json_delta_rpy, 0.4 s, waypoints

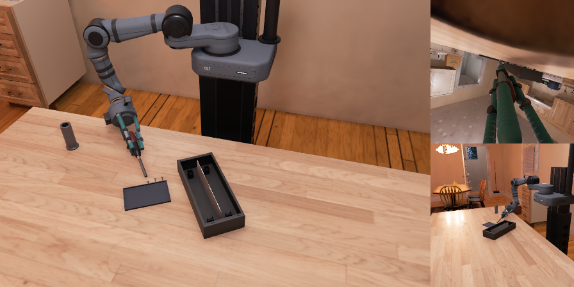R 425 -225 44, 73 61 -30, -52 23 -82, 32. Base. Camera 1294 323 886, -74 -21 -64, -27 96 -1

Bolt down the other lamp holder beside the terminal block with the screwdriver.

{"arm": {"position": {"x": 11.7, "y": 8.9, "z": -2.5}, "grip": 0.00}, "base": {"forward": 0.0, "left": 0.1, "turn_left": 0.0}}
